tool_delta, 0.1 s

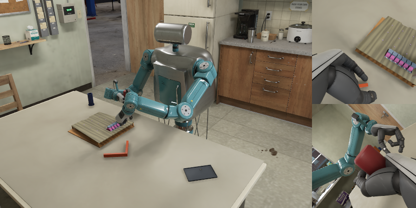R -135 668 1503, 100 -2 -5, -5 5 -100, 0, tips 34 65 102, 20 39 66, 5 39 65. L -181 721 1319, 26 68 69, 84 -51 18, 14, tips 15 -26 124, 15 -68 125, 7 -44 74. Base. Camera 899, -1 43 90, 100 3 0

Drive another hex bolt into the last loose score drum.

R501501502500499500500t500501500i501509493m500508493 L499501500500500500499t500500500i500500500m500500500 B500470480
